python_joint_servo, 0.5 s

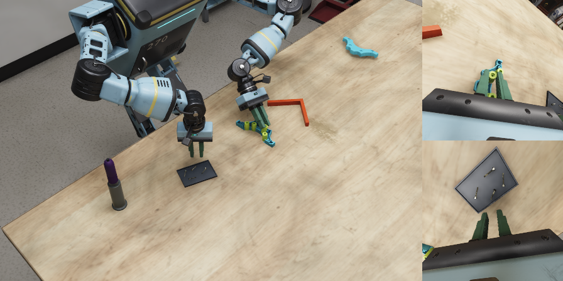R joints 137 41 -124 104 96 -65 -77, 510 -228 40, 0 0 -100, -71 -71 0, 20. L joints 115 22 -109 109 23 -70 -63, 578 27 45, 76 -16 -63, 1 -96 27, 16. Torso joints 348. Base. Camera 1423 -960 1251, -54 47 -70, 68 73 -4
right.servo_j([2.385, 0.708, -2.157, 1.815, 1.683, -1.133, -1.336])
right.gripper.move(0.020)
left.servo_j([2.004, 0.388, -1.894, 1.903, 0.401, -1.218, -1.106])
left.gripper.move(0.016)
torso.move(0.348)
base.move(0.000, 0.000, 0.000)

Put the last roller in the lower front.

left.servo_j([1.991, 0.385, -1.900, 1.893, 0.384, -1.212, -1.100])
left.gripper.move(0.000)
